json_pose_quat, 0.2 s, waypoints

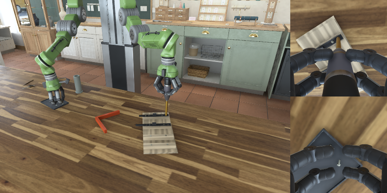R 495 -46 24, -6 6 -100, 83 56 -1, 10, tips 18 -13 131, 18 13 131, -18 13 131, -18 -13 130. L 375 557 147, 1 1 -100, 9 100 1, 15, tips 19 16 129, 18 -15 130, -18 -9 128, -18 11 129. Base. Camera 1219 851 589, -80 -39 -46, -43 90 -1
{"right": {"position": [0.495, -0.046, 0.024], "rotation": [0.042, -0.470, -0.882, -0.014], "gripper": 0.010, "thumb": [0.018, -0.013, 0.131], "index": [0.018, 0.013, 0.131], "middle": [-0.018, 0.013, 0.131], "ring": [-0.018, -0.013, 0.130]}, "left": {"position": [0.375, 0.557, 0.147], "rotation": [0.004, 0.044, 0.999, 0.004], "gripper": 0.015, "thumb": [0.019, 0.016, 0.129], "index": [0.018, -0.015, 0.130], "middle": [-0.018, -0.009, 0.128], "ring": [-0.018, 0.011, 0.129]}, "base": [0.000, 0.000, 0.000]}

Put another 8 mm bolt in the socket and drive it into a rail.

{"right": {"position": [0.496, -0.041, 0.026], "rotation": [0.036, -0.556, -0.830, -0.023], "ring": [-0.018, -0.013, 0.131]}, "left": {"position": [0.374, 0.555, 0.140], "rotation": [0.002, 0.045, 0.999, -0.001], "gripper": 0.000, "thumb": [0.018, 0.011, 0.127], "index": [0.018, -0.003, 0.123], "middle": [-0.018, -0.004, 0.125], "ring": [-0.018, 0.004, 0.125]}}
